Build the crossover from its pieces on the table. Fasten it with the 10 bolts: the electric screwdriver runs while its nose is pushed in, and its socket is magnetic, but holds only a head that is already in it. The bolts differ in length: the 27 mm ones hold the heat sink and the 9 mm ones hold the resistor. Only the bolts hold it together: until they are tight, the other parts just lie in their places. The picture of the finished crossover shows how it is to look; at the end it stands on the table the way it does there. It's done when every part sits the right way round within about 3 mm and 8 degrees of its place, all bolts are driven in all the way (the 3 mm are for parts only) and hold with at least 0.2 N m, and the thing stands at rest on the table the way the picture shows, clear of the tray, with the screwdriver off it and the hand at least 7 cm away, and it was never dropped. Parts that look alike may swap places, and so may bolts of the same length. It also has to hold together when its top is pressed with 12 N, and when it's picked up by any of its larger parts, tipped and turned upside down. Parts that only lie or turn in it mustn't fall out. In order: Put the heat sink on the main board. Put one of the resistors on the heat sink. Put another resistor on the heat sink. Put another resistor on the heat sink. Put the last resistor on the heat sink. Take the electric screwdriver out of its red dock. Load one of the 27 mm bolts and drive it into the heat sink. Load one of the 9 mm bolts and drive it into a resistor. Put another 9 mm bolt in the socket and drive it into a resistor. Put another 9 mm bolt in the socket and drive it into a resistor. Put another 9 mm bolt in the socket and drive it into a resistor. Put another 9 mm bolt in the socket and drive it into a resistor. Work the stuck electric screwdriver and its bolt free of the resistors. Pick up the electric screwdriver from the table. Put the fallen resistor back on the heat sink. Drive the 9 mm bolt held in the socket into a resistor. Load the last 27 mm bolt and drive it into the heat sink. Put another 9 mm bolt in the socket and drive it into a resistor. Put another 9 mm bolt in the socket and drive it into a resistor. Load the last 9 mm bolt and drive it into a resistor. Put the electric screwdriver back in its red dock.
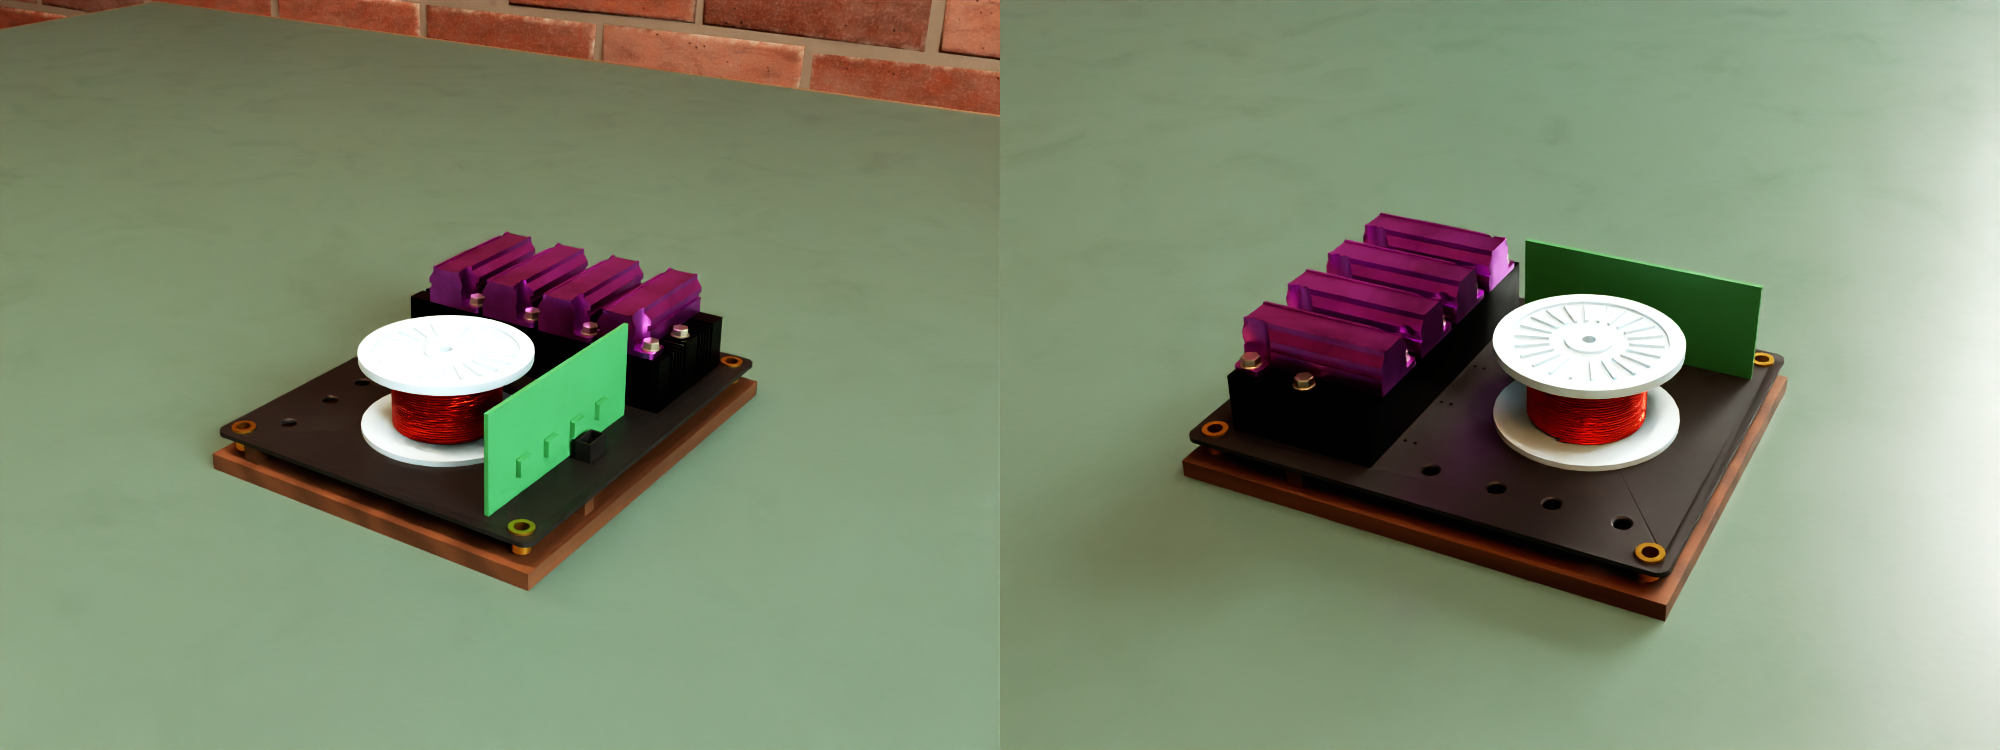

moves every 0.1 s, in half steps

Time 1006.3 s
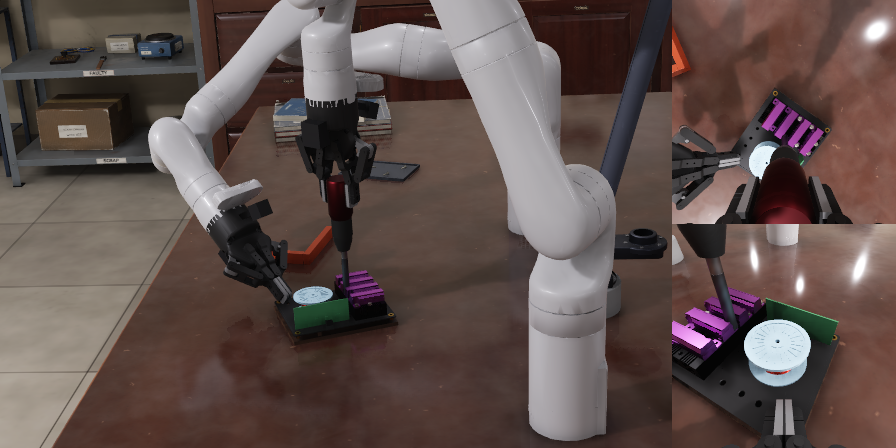C522 R467684647555562444429499429000e475600739 L491642641502600504578501438037e522524577

hold
hold
hold
hold
hold
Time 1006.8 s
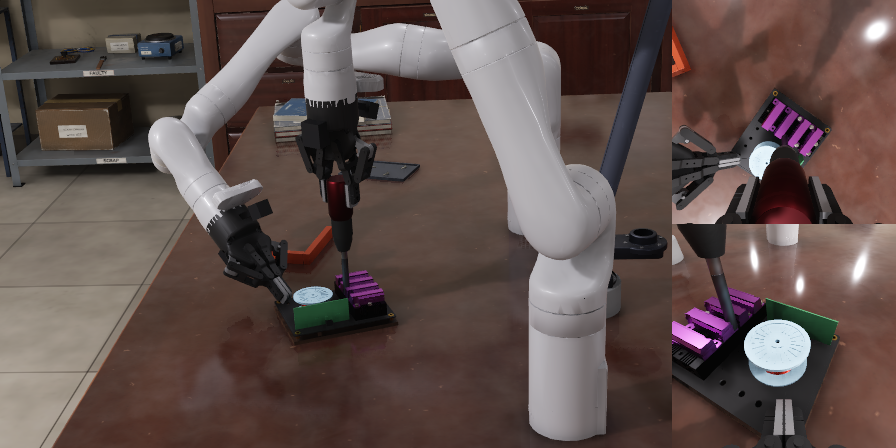C522 R467684647555562444429499429000e475600739 L492642641502600504578501438037e522524577

hold
hold
hold
hold
hold
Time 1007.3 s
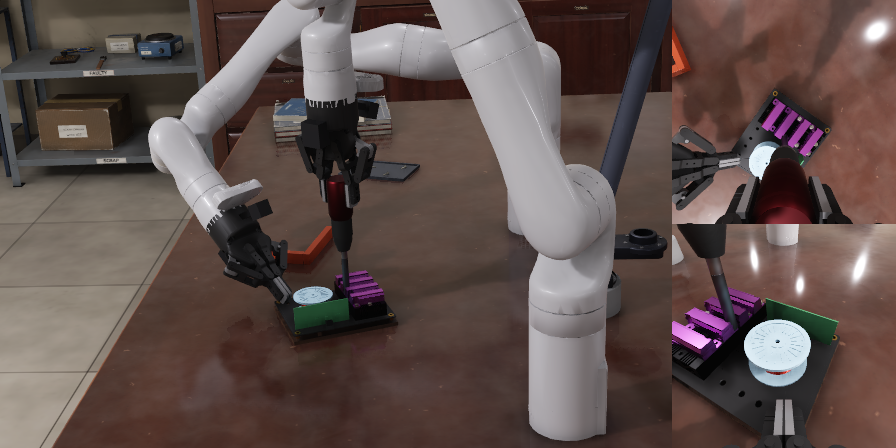C522 R467684647555562444429499429000e475600739 L492642641502600504578501438037e522524577

hold
hold
hold
hold
hold
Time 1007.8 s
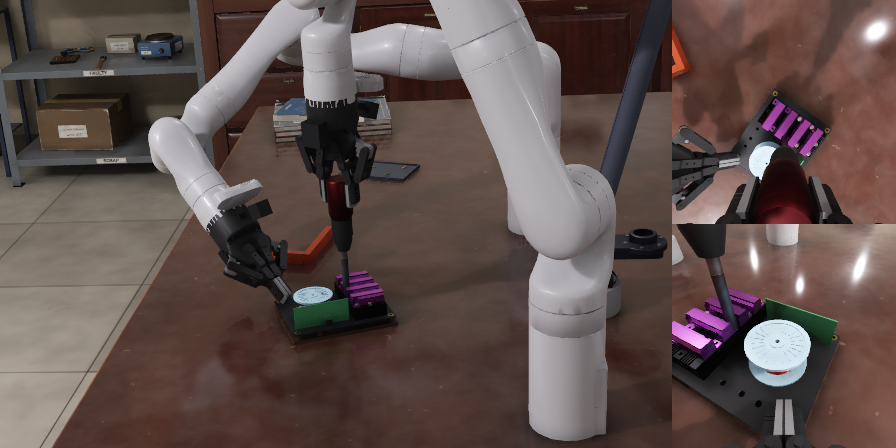C522 R467684647555562444429499429000e475600739 L492642641502600505578501438037e522524576

hold
hold
hold
hold
hold
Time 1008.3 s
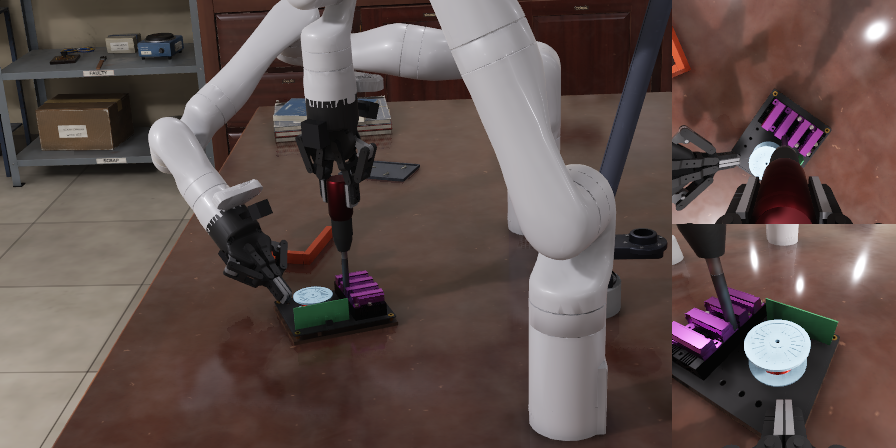C522 R467684647555562444429499429000e475600739 L492642641502600504578501438037e522524576

hold
hold
hold
hold
hold
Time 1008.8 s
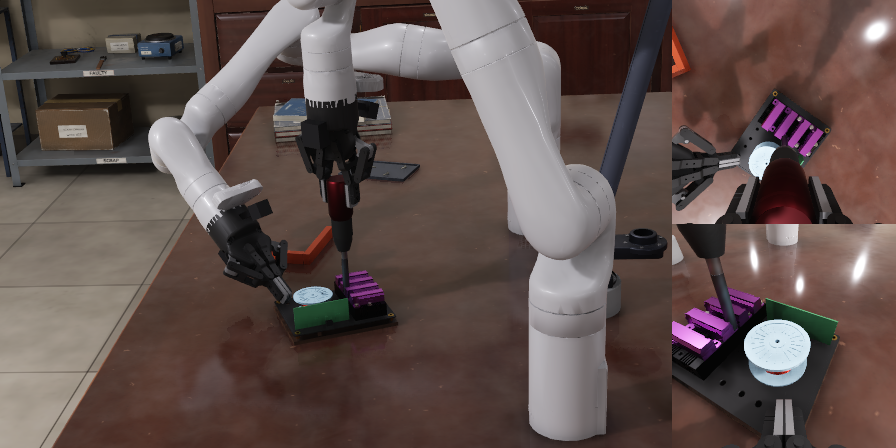C522 R467684647555562444429499430000e475600739 L492642641502600505578501438037e522524576

hold
hold
hold
hold
hold
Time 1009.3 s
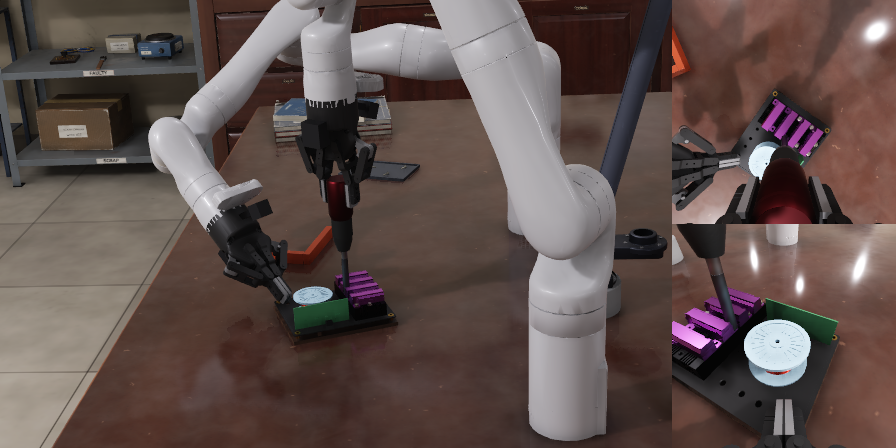C522 R467684647555562444429499430000e475600739 L492642641502600505578501438037e522524576

hold
hold
hold
hold
hold
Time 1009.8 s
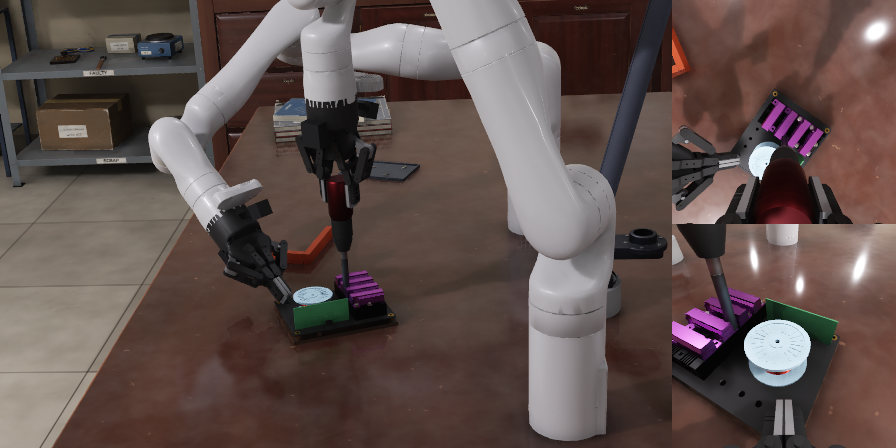C522 R467684647555562444429499430000e475600739 L492642641502600505578501438037e522524576

hold
hold
hold
hold
hold
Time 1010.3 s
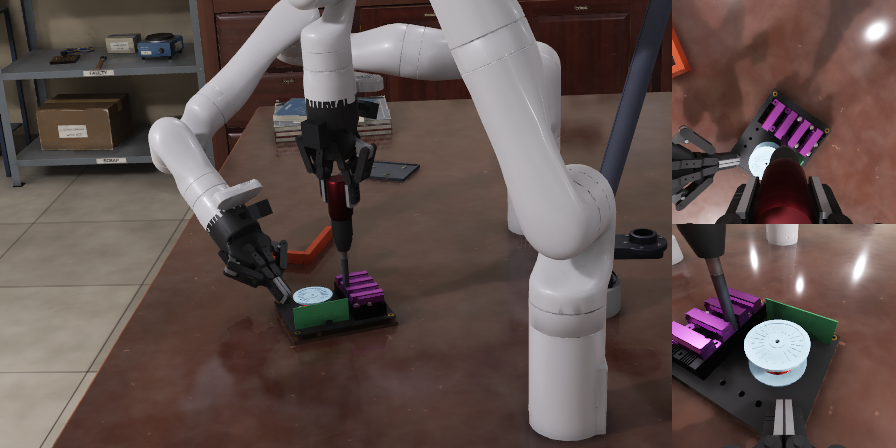C522 R467684647555562444429499430000e475600739 L492642641502600505578501438037e522524576

hold
hold
hold
hold
hold
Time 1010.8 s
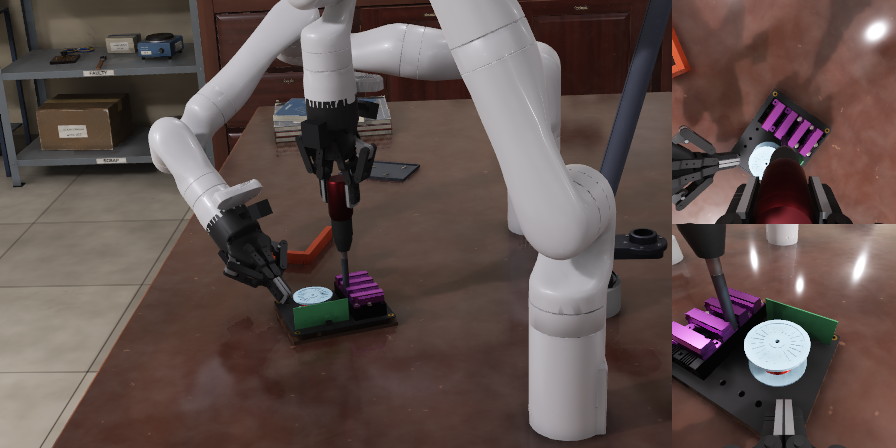C522 R467684647555562444429499430000e475600739 L492642641502600505578501438037e522524576

hold
hold
hold
hold
hold
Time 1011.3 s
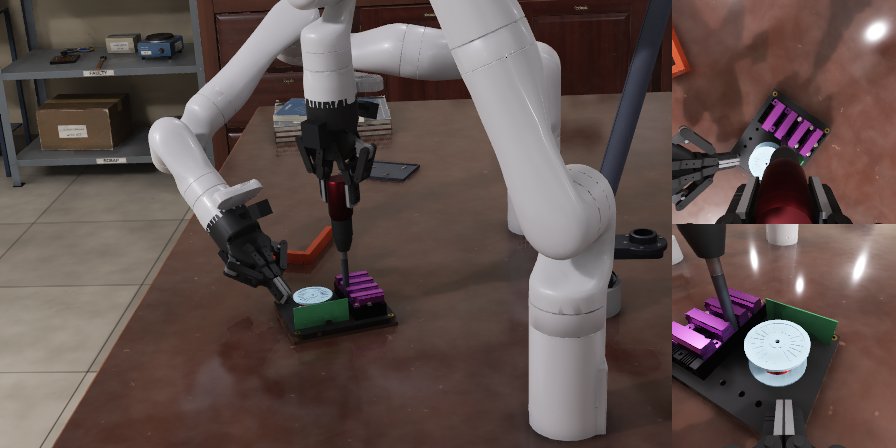C522 R467684647555562444429499430000e475600739 L492642641502600505578501438037e522524576

hold
hold
hold
hold
hold
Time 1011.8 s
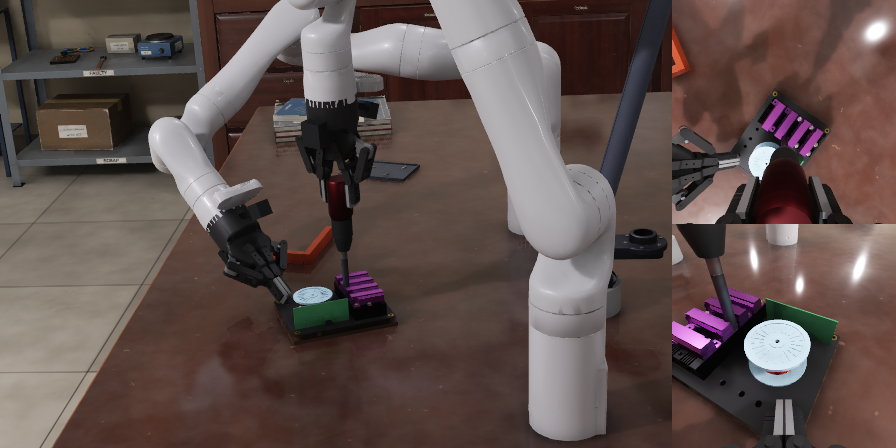C522 R467684647555562444429499430000e475600739 L492642641502600505578501438037e522524576

hold
hold
hold
hold
hold
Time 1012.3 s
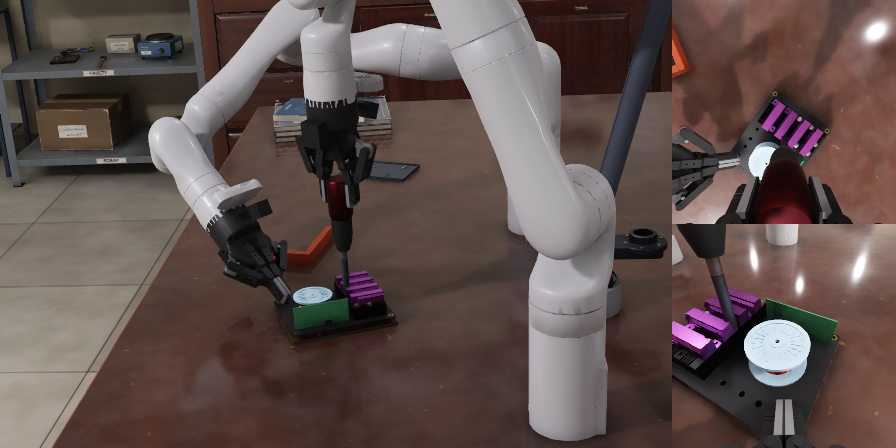C522 R467684647555562444429499430000e475600739 L492642641502600505578501438037e522524576

hold
hold
hold
hold
hold
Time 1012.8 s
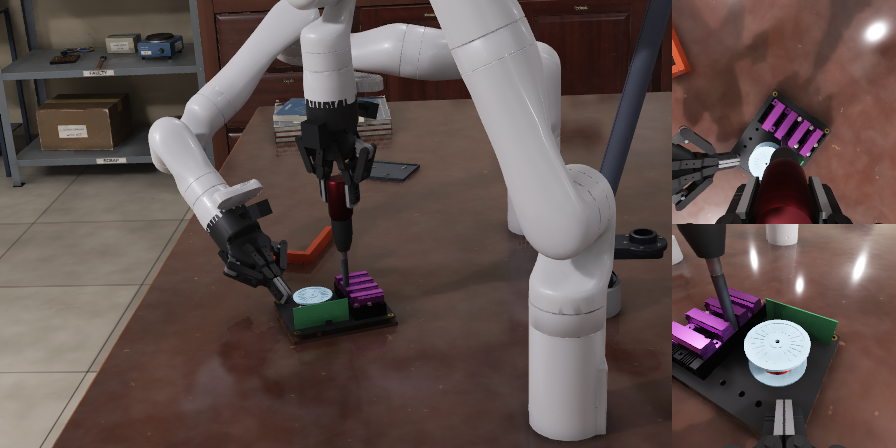C522 R467684647555562444429499430000e475600739 L492642641502600505578501438037e522524576

hold
hold
hold
hold
hold
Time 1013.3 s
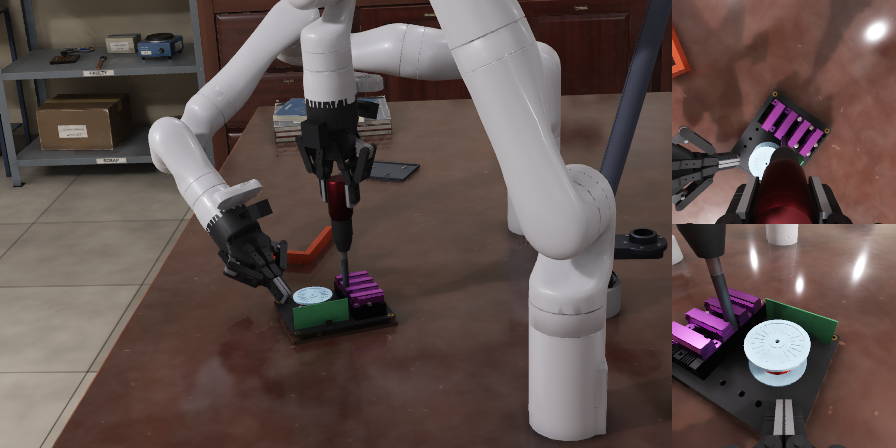C522 R467684647555562444429499430000e475600740 L492642641502600505578501438037e522524576

hold
hold
hold
hold
hold
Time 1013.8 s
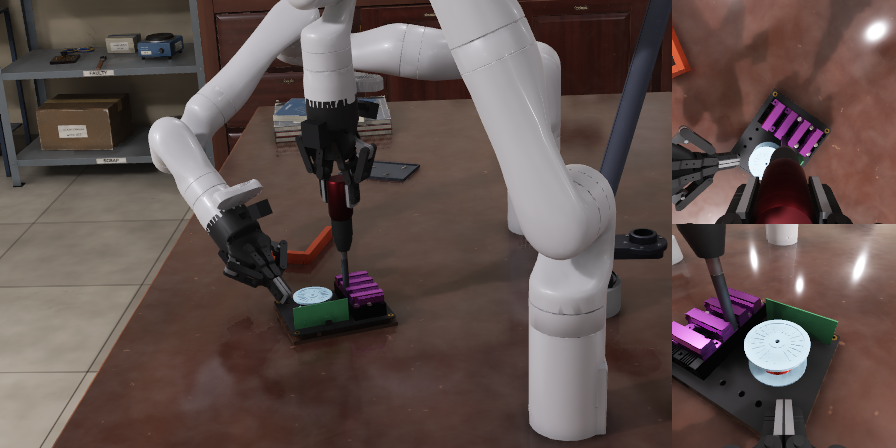C522 R467684647555562444429499430000e475600740 L492642641502600505578501438037e522524576

hold
hold
hold
hold
hold
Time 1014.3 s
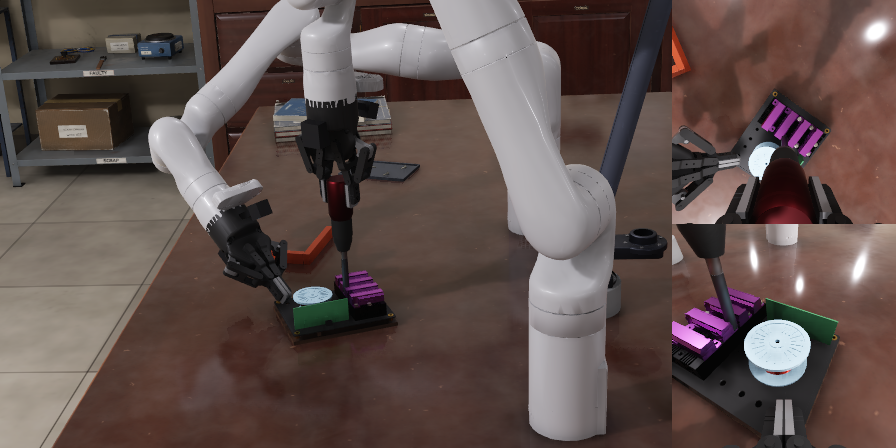C522 R467684647555562444429499430000e475600740 L492642641502600505578501438037e522524576

hold
hold
hold
hold
hold
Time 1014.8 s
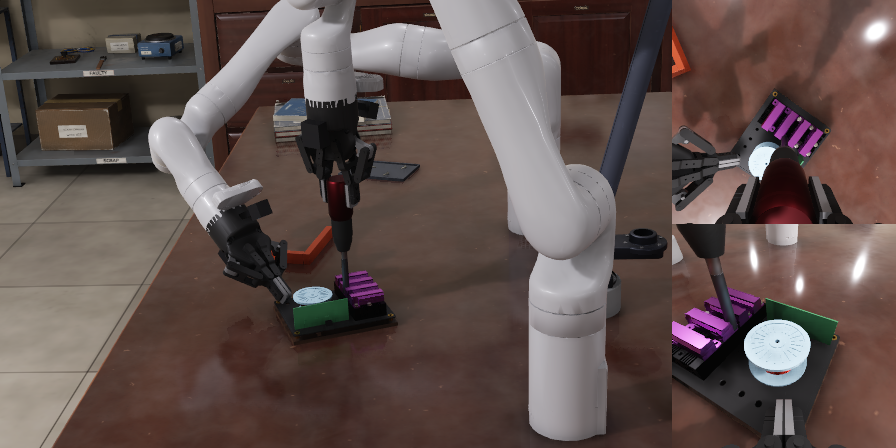C522 R467684647555562444429499430000e475600740 L492642641502600505578501438037e522524576

hold
hold
hold
hold
hold
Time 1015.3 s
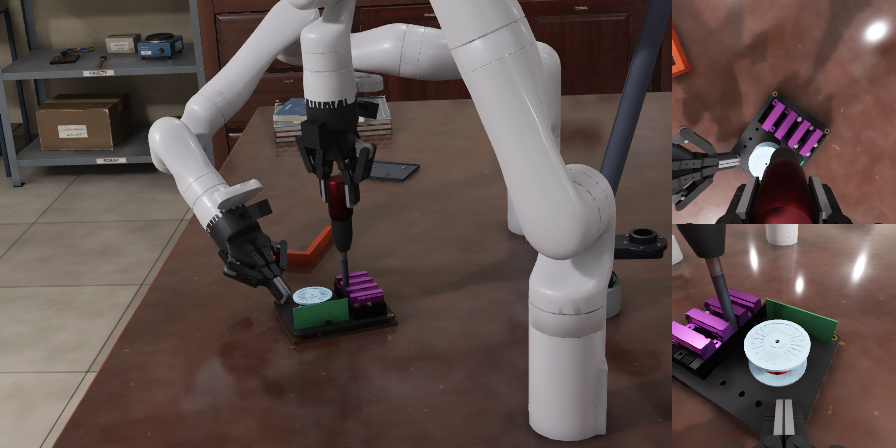C522 R467684647555562444429499430000e475600740 L492642641502600505578501438037e522524576

hold
hold
hold
hold
hold
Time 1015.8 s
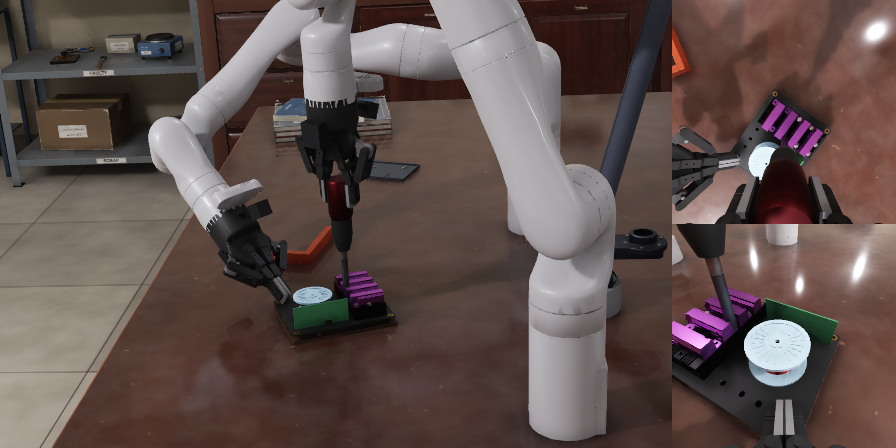C522 R467684647555562444429499430000e475600740 L492642641502600505578501438037e522524576

hold
hold
hold
hold
hold
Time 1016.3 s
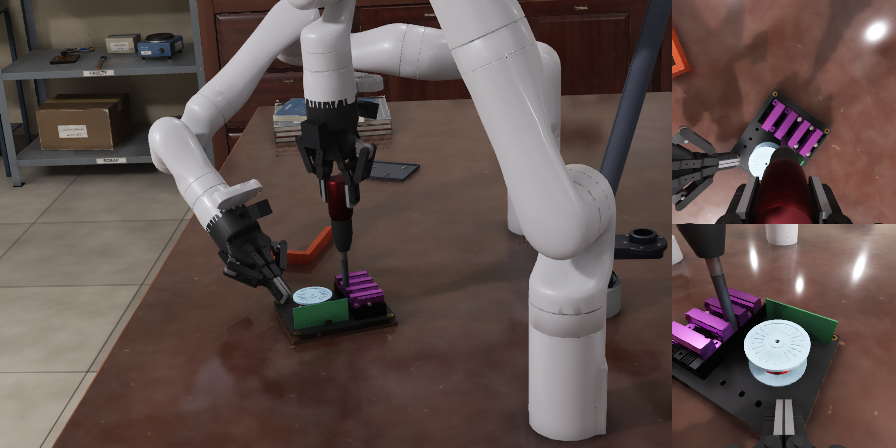C522 R467684647555562444429499430000e475600740 L492642641502600505578501438037e522524576

hold
hold
hold
hold
hold
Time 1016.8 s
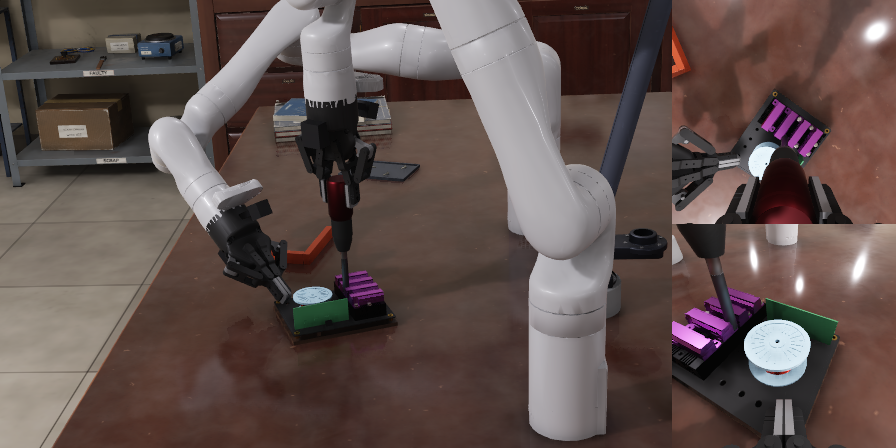C522 R467684647555562444429499430000e475600740 L492642641502600505578501438037e522524576

hold
hold
hold
hold
hold
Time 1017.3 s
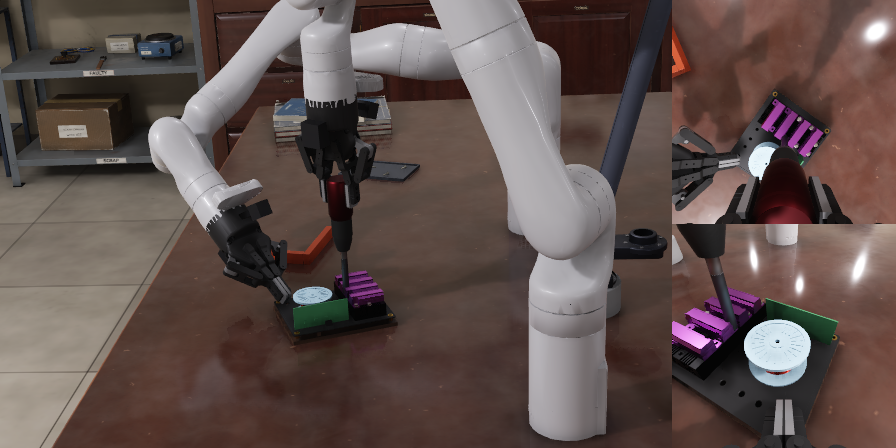C522 R467684647555562444429499430000e475600740 L492642641502600505578501438037e522524576

hold
hold
hold
hold
hold
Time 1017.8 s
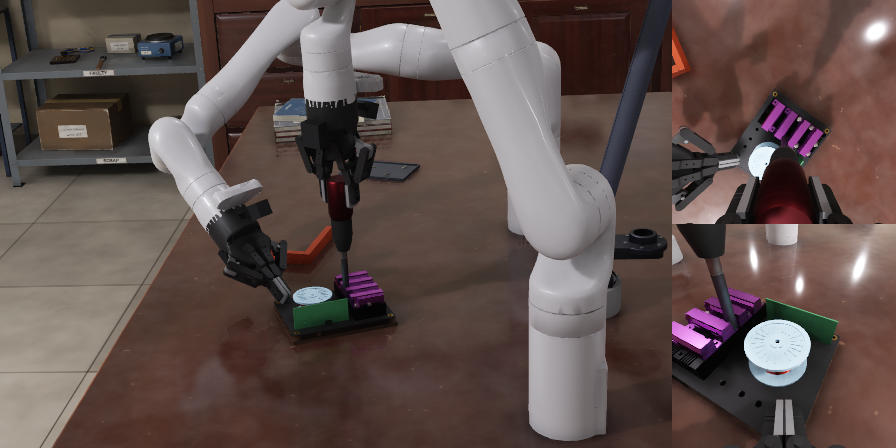C522 R467684647555562444429499430000e475600740 L491642641502600505578501438037e522524576

hold
hold
R496546511
R498540510
R498534510
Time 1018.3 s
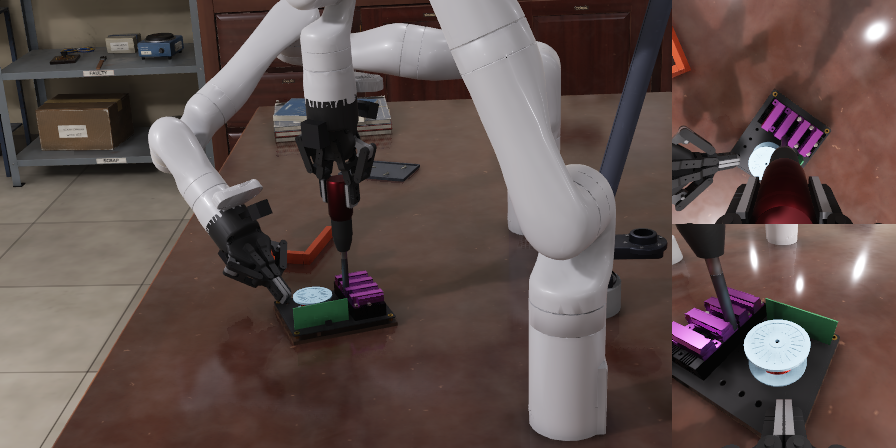C522 R467684647555562444429499430000e475600739 L491642641502600505578501438037e522524576

R499524508
R499514508
R499502506
R501492504
R500484502
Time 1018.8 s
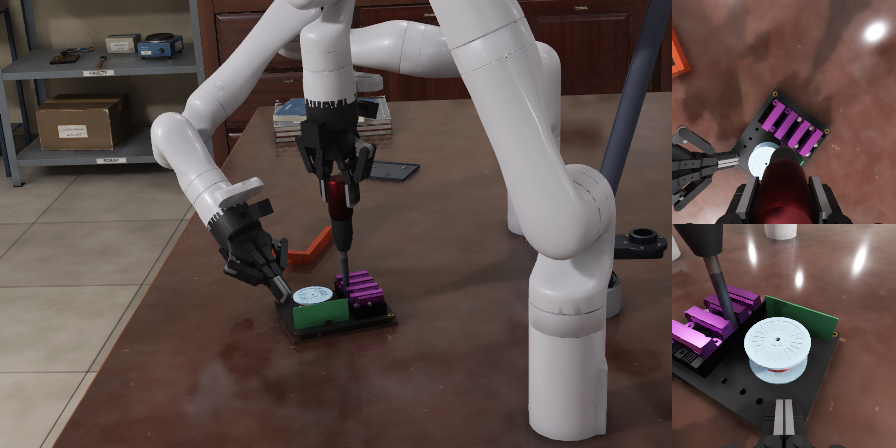C522 R467683648553564445428500430000e476597739 L492642641503600505578500438037e522524576

R501482496
R500500500 L500498500502500500500
hold
hold
hold
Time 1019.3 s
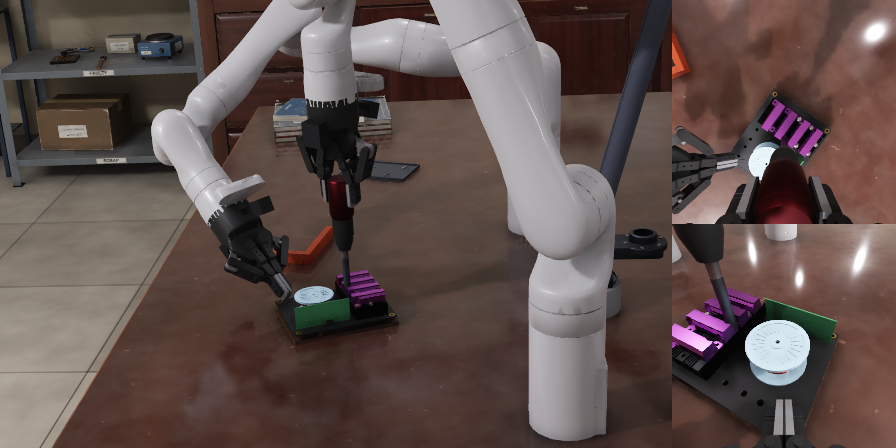C522 R467682648553564445428500430000e476596739 L492642641503600505578501438037e522524576

hold
hold
hold
hold
R500494500
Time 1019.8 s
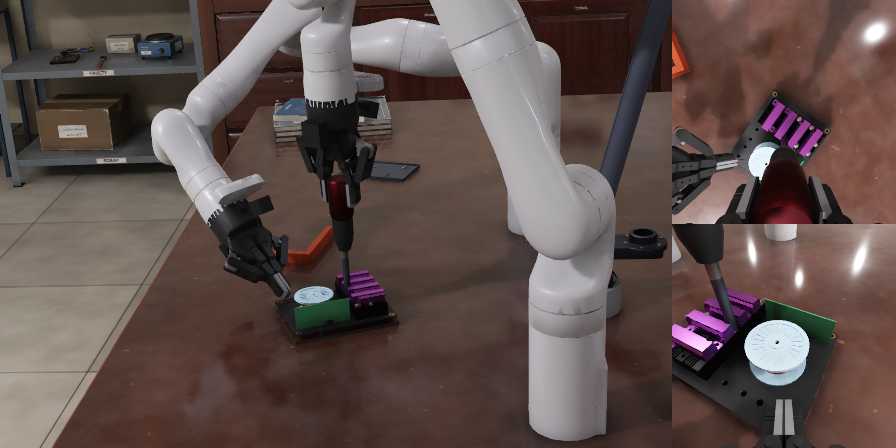C522 R467682648553564445428500430000e476596739 L492642641503600505578501438037e522524576

R500488500
hold
R500496500
hold
hold
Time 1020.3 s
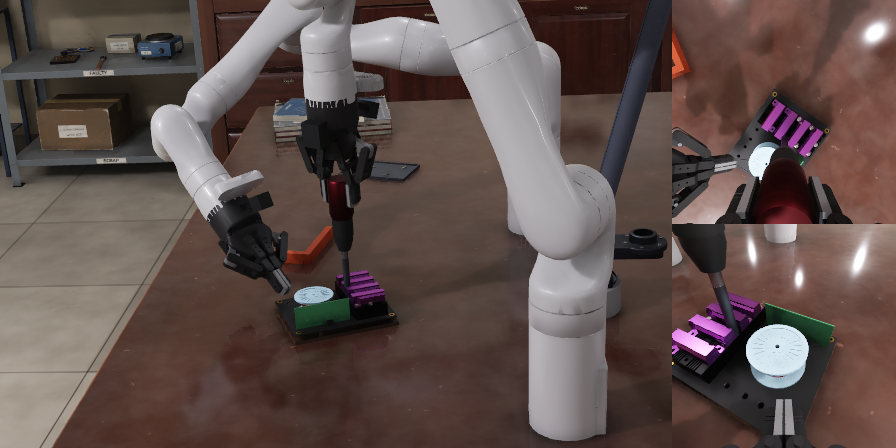C522 R467680648553565445428500430000e476595740 L492642641503600505578501438037e522524576

hold
hold
R500500500500500500524
R500496500 L500498500500498498500
R500490500 L500498500500496498500
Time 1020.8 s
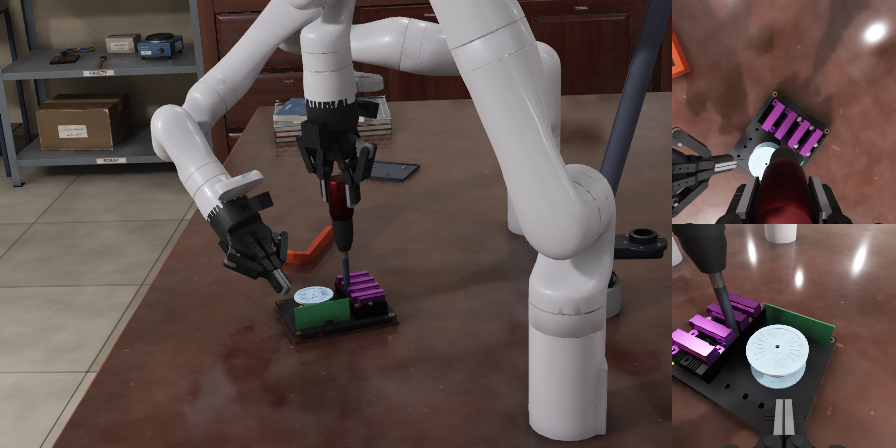C522 R467680647553564445428500430000e476595740 L492642641503600505579501438037e522524576

R498478500 L500498500500492498500
R498468500 L500496500502488498500
R498460500 L500498500500484498500
R502456500498502498500 L500498500500480498500
R506458501496504499500 L500498502500480498500
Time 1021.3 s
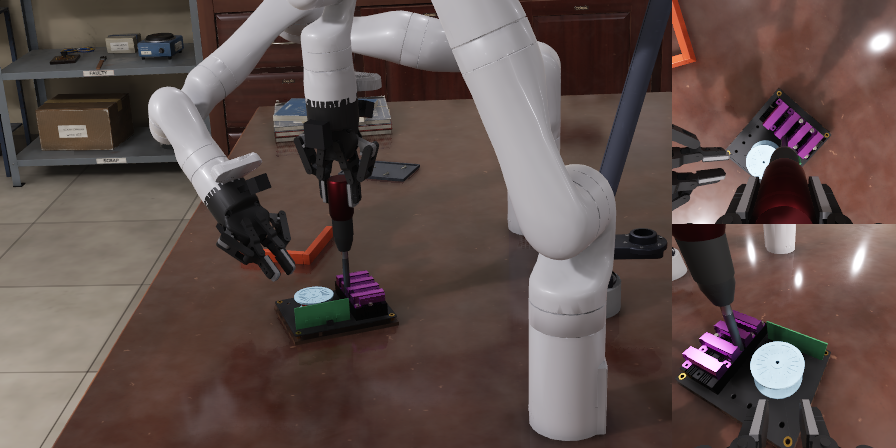C522 R467672647553564444428500431024e478590740 L492642641502600505585500448037e523524577

R513468504493508497500 L498496500502480498500
R519478503491512495500 L498496500500478500500
R525490506487516494500 L498496500500478500500
R527494506485520492500 L498496500500480500500
R528496508483522493500 L498496500500480498500
